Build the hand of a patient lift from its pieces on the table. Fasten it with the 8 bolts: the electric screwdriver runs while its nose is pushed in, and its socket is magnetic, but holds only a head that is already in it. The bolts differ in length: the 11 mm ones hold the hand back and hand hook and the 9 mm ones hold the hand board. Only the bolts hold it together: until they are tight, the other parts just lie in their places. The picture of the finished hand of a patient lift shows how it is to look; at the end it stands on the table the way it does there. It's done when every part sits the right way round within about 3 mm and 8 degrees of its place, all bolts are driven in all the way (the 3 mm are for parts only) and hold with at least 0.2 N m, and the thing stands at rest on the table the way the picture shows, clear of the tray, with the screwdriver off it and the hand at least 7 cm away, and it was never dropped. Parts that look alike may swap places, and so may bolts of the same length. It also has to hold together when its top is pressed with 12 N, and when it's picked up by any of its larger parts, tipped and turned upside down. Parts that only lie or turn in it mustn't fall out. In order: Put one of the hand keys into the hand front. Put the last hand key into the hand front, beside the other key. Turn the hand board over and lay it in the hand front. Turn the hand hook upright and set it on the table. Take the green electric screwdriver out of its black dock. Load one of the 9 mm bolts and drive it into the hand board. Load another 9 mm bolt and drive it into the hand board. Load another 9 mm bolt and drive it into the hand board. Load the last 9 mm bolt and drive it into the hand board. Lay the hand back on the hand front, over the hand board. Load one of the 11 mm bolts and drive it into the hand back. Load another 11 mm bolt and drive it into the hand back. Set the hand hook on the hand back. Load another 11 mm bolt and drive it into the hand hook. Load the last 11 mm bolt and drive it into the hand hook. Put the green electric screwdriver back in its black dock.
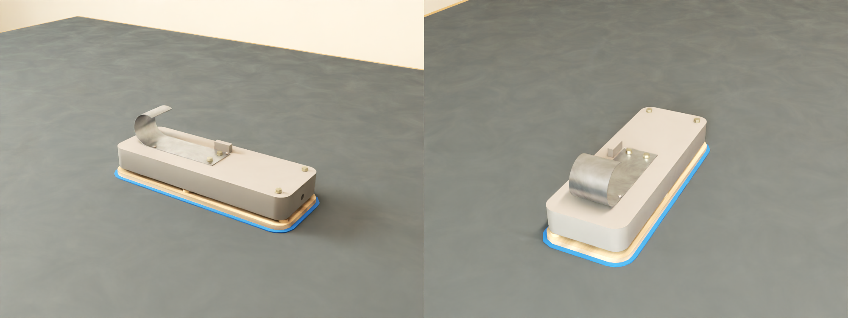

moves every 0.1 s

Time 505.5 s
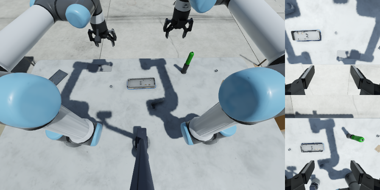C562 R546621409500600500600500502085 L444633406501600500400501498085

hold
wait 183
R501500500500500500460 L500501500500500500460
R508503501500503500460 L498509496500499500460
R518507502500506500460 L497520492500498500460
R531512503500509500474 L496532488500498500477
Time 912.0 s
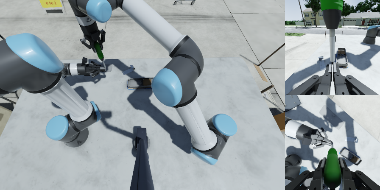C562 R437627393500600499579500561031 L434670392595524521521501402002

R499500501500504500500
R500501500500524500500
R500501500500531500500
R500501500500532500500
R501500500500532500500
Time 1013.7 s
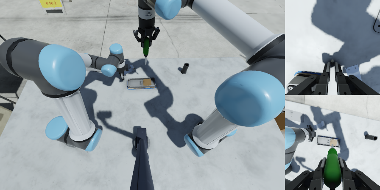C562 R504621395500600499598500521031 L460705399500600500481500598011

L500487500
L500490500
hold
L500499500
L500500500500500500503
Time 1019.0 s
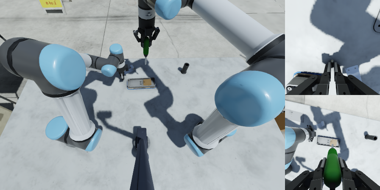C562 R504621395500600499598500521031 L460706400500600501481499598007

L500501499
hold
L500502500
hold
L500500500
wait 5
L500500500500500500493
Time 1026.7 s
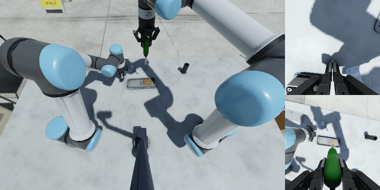C562 R504621395500600499598500521031 L460706399500600501481499598002

L500487499
L499478499502503502500
L496473500507510505500
R497498501500498500500 L492473498511517509500
R490496503500492500500 L489478496515522513500
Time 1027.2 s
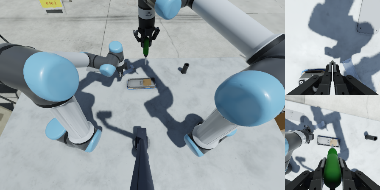C562 R504621395500600499598500522031 L458695399494599511495489599002

R480494505500484500500 L488483495517525516500
R470492507500475500500 L487486495518526519500
R463492509500469500500 L487487495518525521500
R457493511500466500500 L486487495518523523500
R455494510500466500500 L486486495518521525500
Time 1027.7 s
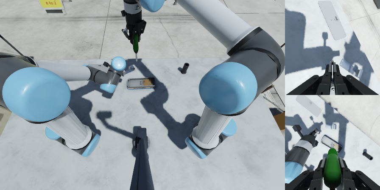C562 R490617398501600500581499559031 L452687396477587545543468584002

R455494506500466500500 L486486494517519527500
R456494502500466501500 L485485493517516529500
R456496500500465501500 L484483493517513531500
R457499499500465500500 L483482493516509532500
R458503496500465500500 L482481493514504531500
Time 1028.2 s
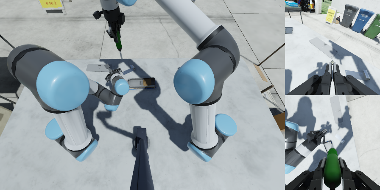C562 R463615400502600500521499598031 L444677393459547578582483554002

R458506493500465501500 L483481493512500527500
R458506490500465501500 L488482495508498518500
R460507488500466500500 L493485497505498510500
R464510488500470500500
R472513490499476500500 L500498500
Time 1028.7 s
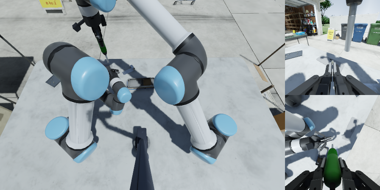C562 R443618396501600501464499593031 L438669390449524582585500553002

R483514494499485500500
R494512497500494501500
R498506499
hold
hold
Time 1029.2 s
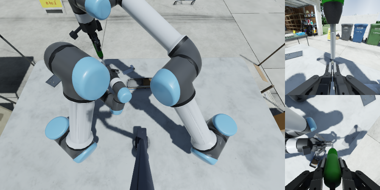C562 R437624393501600501446500584031 L438669390448524582585500553002

hold
hold
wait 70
R500502499
R501505497
R501506497
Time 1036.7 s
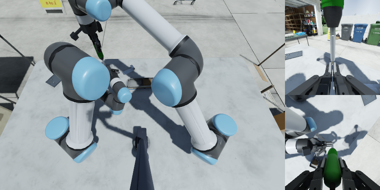C562 R437625393501600501447500585031 L438669390448524582585500553002

R500503499
R499502501
hold
R500500500 L500499500
hold
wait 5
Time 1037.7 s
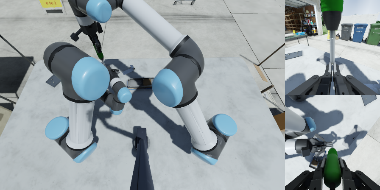C562 R437626393500600501447499585031 L438669390448524582585500553002

R499500500
R499500499
hold
R501499499
R502499500
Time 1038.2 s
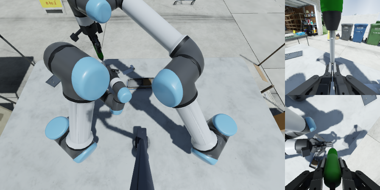C562 R437626392500600501447499585031 L438669390448524582585500553002

R502499501
R501500502
R500500502
hold
R499500501
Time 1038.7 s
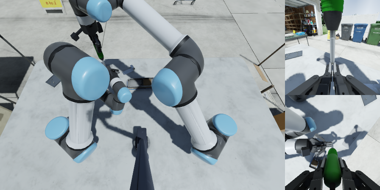C562 R437626393500600500447500585031 L438669391448524582585500553002

hold
R499500500
R499499499
R500499499
hold
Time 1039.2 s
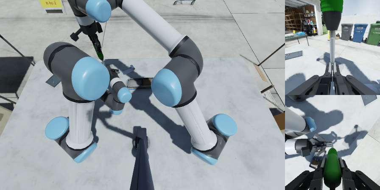C562 R437626393501600501447500585031 L438669391448524582585500553002

R501500500
hold
hold
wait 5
R500500500500492499500
R501500500500480499500
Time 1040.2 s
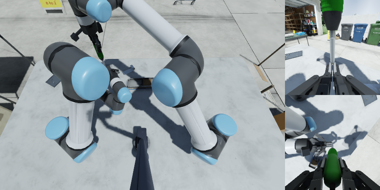C562 R437626393501600500443500582031 L438669391448524582585500553002

R501500500500474500500
R501500500500472500500
R500500500500473499500
R499500500501475499500
R500500500501492500500
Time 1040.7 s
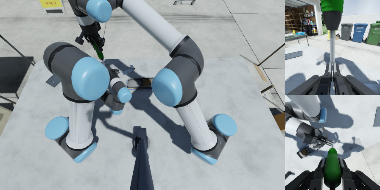C562 R437626393500600501410500544031 L438669391448524582585500553002

R500500500500516500500
R500500500500529500500
R500500500500532500500
R500499500500532500500
R500499500500532500500
